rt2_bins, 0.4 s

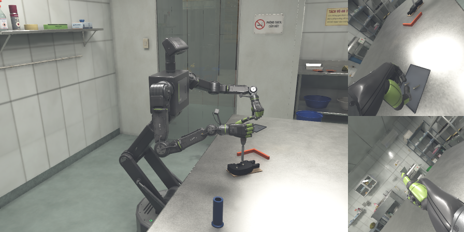R 558 -175 242, 72 70 5, 69 -72 11, 0, tips 66 94 80, 22 41 72, 5 40 72, -11 38 70, -28 42 72. L 506 461 64, -2 5 -100, -50 86 5, 3, tips 17 -34 107, 18 -60 108, 6 -43 74, -10 -40 66, -21 -39 60. Base. Camera 695 -1679 749, -35 89 -30, 93 36 -2

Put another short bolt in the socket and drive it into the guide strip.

0 128 128 125 129 129 128 255 128 128 128 128 128 128 128 128 128 128 128 128 128 128 128 128 128 128 128 128 128 246 128 128 128 128 128 128 128 128 128 128 128 128 128 128 128 128 128 128
